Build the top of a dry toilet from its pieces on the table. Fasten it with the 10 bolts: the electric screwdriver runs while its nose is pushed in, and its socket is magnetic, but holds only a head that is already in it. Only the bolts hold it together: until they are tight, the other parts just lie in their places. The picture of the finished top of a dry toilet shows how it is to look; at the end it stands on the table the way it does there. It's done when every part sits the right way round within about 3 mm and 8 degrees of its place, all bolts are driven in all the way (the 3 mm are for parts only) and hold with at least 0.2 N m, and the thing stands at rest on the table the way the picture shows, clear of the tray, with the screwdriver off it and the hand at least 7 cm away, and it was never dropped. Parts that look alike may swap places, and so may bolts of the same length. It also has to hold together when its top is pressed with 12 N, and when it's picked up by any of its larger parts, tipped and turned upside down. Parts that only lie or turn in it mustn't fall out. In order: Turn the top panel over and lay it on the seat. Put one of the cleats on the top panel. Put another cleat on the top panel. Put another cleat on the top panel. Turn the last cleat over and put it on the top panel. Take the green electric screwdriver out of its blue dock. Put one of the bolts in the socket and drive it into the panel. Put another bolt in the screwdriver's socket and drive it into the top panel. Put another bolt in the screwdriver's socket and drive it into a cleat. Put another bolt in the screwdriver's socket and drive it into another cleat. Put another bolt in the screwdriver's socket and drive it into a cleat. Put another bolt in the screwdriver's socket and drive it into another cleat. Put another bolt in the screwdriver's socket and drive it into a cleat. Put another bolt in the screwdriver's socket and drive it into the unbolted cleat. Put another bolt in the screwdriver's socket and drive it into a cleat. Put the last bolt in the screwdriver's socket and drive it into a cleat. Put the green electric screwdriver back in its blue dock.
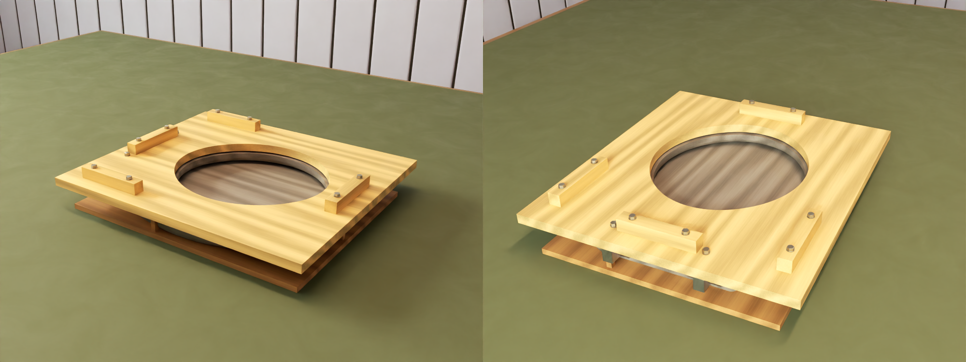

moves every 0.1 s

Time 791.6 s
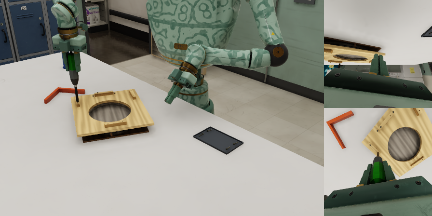C527 R418614542500600501596501473030e403554612 L505642531446570453553484417001e606601550

hold
R500504500
hold
hold
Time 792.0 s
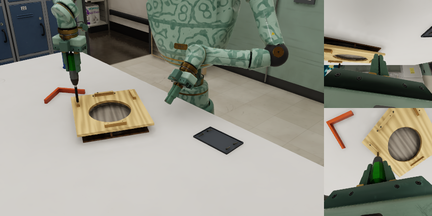C527 R418614542500600501596501473030e403554612 L505642531446570453553484417001e606601550

hold
hold
R500504500
hold
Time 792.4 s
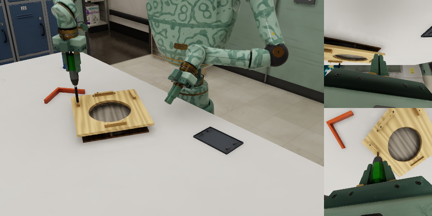C527 R418615542500600501596501474030e403554612 L505642531446570453553484417001e606601550

hold
R500504501
hold
hold
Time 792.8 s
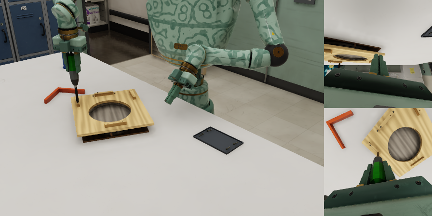C527 R418615542500600501596501473030e403554612 L505642531446570453553484417001e606601550

R500504500
hold
hold
R500504500
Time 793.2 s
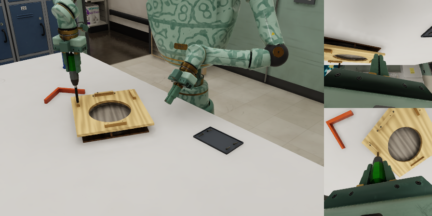C527 R418615542500600501596501473030e403554612 L505642531446570453553484417001e606601550

hold
hold
hold
R500504500
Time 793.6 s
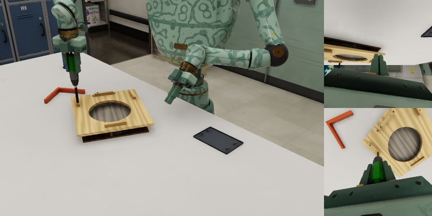C527 R418615542500600501596501473030e403554612 L505642531446570453553484417001e606601550

hold
hold
hold
hold
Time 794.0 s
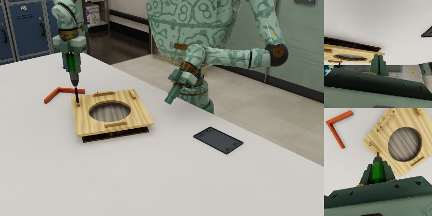C527 R418615542500600501596501474030e403554612 L505642531446570453553484417001e606601550

hold
hold
hold
R500504500
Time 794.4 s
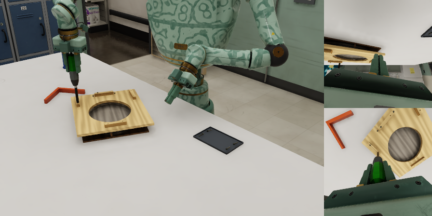C527 R418615542500600501596501474030e403554612 L505642531446570453553484417001e606601550

hold
hold
hold
hold
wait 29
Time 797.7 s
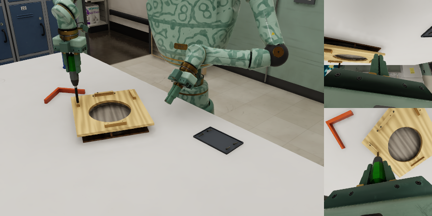C527 R418615542500600501596501473030e403555612 L505642531446570453553484417001e606601550

hold
hold
hold
hold
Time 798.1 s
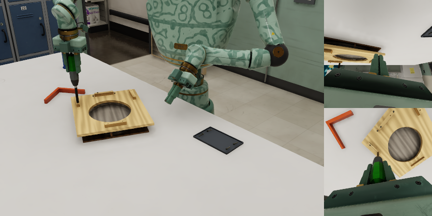C527 R418615542500600501596501473030e403555612 L505642531446570453553484417001e606601550

hold
hold
hold
hold
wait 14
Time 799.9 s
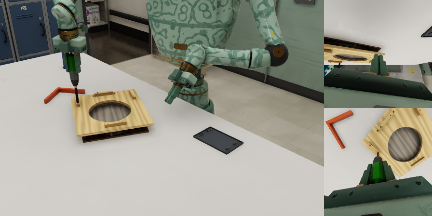C527 R418615542500600501596501473030e403555612 L505642531446570453553484417001e606601550

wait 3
R500503500
R500502500
R500501500
R500499500
R500495500
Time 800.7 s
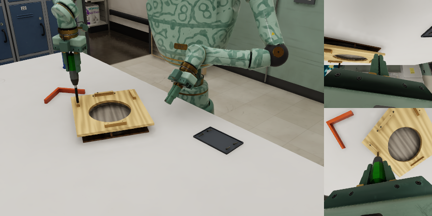C527 R418614542500600501596501473030e403554612 L505642531446570453553484417001e606601550

R500491500
R501486500
R503480500
R507481498501500498500
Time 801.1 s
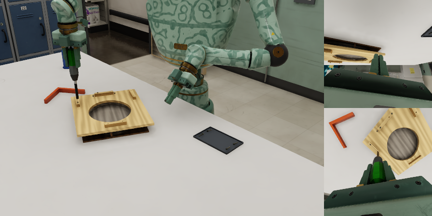C527 R418609542500600501596500473030e402552612 L505642531446570453553484417001e606601549

R515485495502500495500
R524491491503500493500
R534496488504500490500
R542499486504500488500
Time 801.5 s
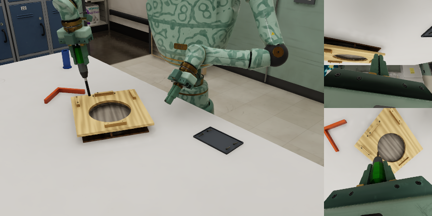C527 R427606538510599505596492473030e404550606 L505642531446570453553484417001e606601550

R545501484505500487500
R546502484505500486500
R546502484505500486500
R546502484505500486500
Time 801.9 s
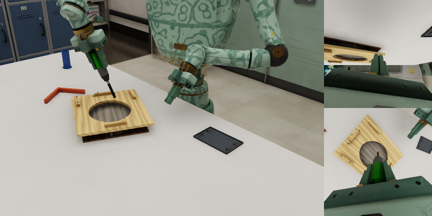C527 R448607530531594513592473472030e411553595 L505642531446570453553484417001e606601550

R546501484505501486500
R546500484505501486500
R546499484505500486500
R544500485504500487500
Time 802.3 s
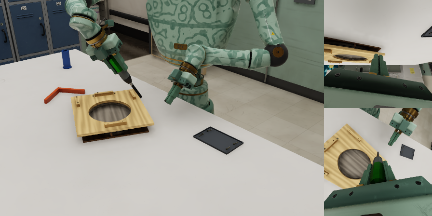C527 R467607523550585520585457469030e421557584 L505642531446570453553484417001e606601550

R540502487504500489500
R533505492503500491500
R525506496502500494500
R517507499501501496500
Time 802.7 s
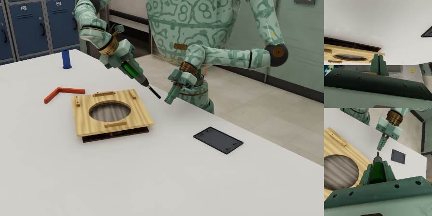C527 R480610520559577523580449467030e430561578 L505642531446570453553484417001e606601550

R510505501
R504503501
R501501501
hold
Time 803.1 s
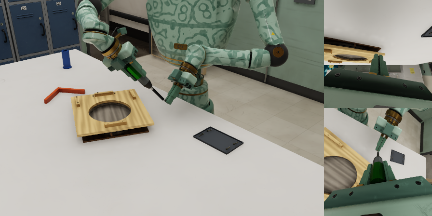C527 R482611520560577523579449466030e431562578 L505642531446570453553484417001e606601549

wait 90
R500499502
R501499505
R502500507
R503501505
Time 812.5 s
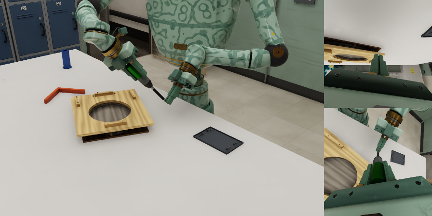C527 R482612521560577523579449466030e430563579 L505642531446570453553484417001e606601550

R503502503
R503502501
R502502501
R501501501
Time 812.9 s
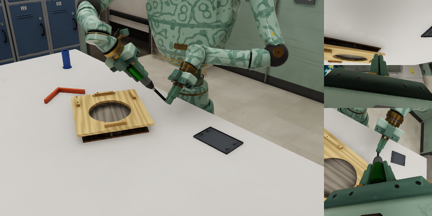C527 R483613522560577523579449466030e430564579 L505642531446570453553484417001e606601550

R501500501
hold
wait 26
R501500501
R503502502
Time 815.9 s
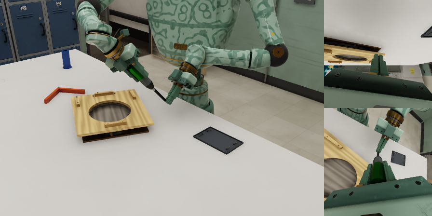C527 R483613522560577523579449466030e430564579 L505642531447570453553484417001e606601550

R504504502
R505505503
L499497500
R503503502
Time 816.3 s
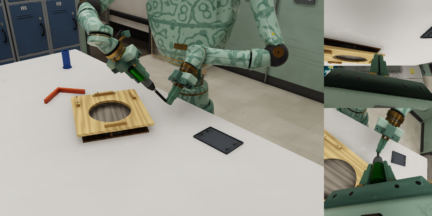C527 R484614522560577522579449466030e430565579 L505643531447570453553484417001e606601550

hold
R502501502
R501499501
R500498501
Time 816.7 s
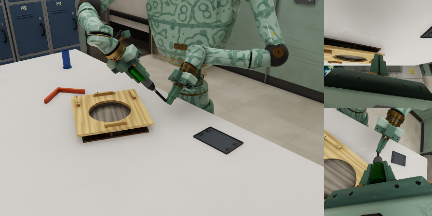C527 R484614522560577522579449466030e430565579 L505643531447570453553484417001e606601550

R499498501
R499498501
hold
hold
hold
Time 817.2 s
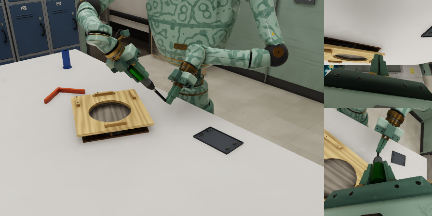C527 R484614522560577522579448466030e430564579 L505642531446570453553484417001e606601549

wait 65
L500500500500500500514
L500500500500500500508
hold
R500498500
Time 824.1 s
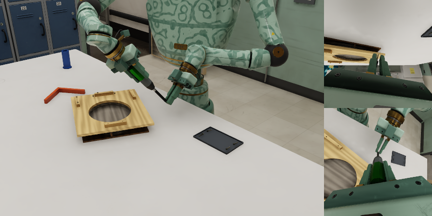C527 R484614522560577523579449466030e430564579 L505642530446570453553484416009e606601549

L501498502
R499497500 L502497503
R497495499 L505495504
R494492497499500501500 L508492505501500499500
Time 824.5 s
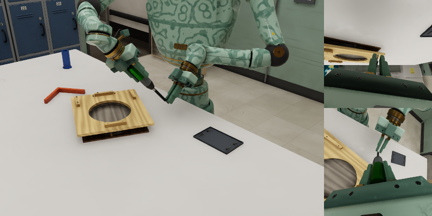C527 R484614522560577523579449466030e430564579 L505642531446570453553484417009e607601550

R490490495498500504500 L511492502502499498500
R486488492497500508500 L514495496505499496500
R482487488496500511500 L517501489508499493500
R478486484495500514500 L518506482510498490500
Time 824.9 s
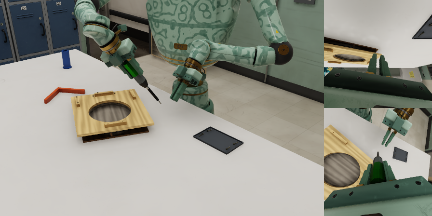C527 R478609519551583520584456468030e429559578 L511639530451576457553486416009e610599548

R475486483494500516500 L519510477512498489500e500486479
R474487482493500516500 L518511475513498488500
R474489482493500517500 L519511475513498488500
R474491481493500517500 L520510476513498488500
